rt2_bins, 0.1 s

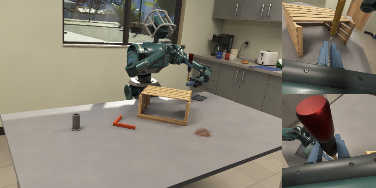R 476 7 304, 53 69 -49, 79 -61 0, 29. L 469 11 161, 13 -98 -16, -99 -13 0, 5. Base. Camera 1801 -1319 589, -79 54 -28, 54 84 8

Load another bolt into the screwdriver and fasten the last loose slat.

0 128 128 129 128 128 127 255 128 128 128 128 128 128 237 128 128 128
